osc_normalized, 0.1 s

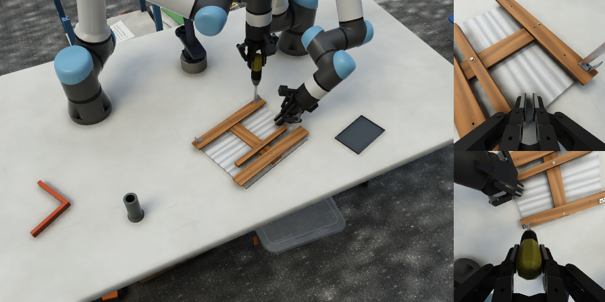R 295 107 204, 2 1 -100, -2 -100 -1, 33. L 414 145 32, -21 -57 -80, -94 34 0, 11. Camera 1210 -422 1073, -56 26 -78, 43 90 -1

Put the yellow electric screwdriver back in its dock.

[0.001, 0.001, 0.026, 0.000, 0.000, 0.000, 0.48, 0.000, 0.000, 0.000, 0.000, 0.000, 0.000, 0.74]
